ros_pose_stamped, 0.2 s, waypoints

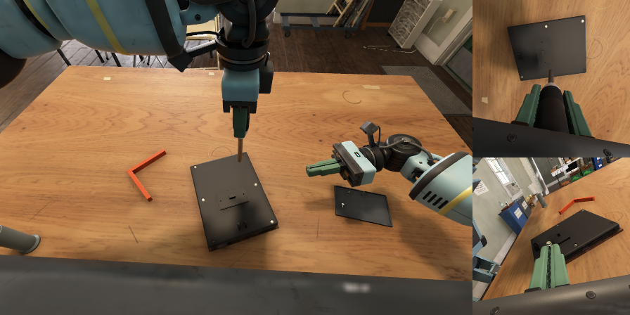R 460 -172 131, -17 97 -18, 96 13 -23, 2. L 454 10 290, 0 0 -100, 100 0 0, 31. Base. Head 3 54. Camera 181 4 555, 59 3 -81, 5 -100 0
right_pose: {position: {x: 0.4596, y: -0.1718, z: 0.1312}, orientation: {x: -0.561, y: -0.527, z: -0.349, w: 0.535}}
right_gripper: {position: 0.0021}
left_pose: {position: {x: 0.4536, y: 0.0105, z: 0.2902}, orientation: {x: -0.706, y: -0.708, z: -0.001, w: 0.002}}
left_gripper: {position: 0.0307}
base: {forward: 0.0000, left: 0.0000, turn_left: 0.000}
head: {pan: 0.051, tilt: 0.941}

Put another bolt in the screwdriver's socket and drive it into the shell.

right_pose: {position: {x: 0.4616, y: -0.1651, z: 0.1340}, orientation: {x: -0.491, y: -0.557, z: -0.415, w: 0.526}}
right_gripper: {position: 0.0044}
left_pose: {position: {x: 0.4535, y: 0.0104, z: 0.2909}, orientation: {x: -0.706, y: -0.708, z: -0.001, w: 0.002}}
left_gripper: {position: 0.0007}
base: {forward: 0.0001, left: -0.0001, turn_left: 0.000}
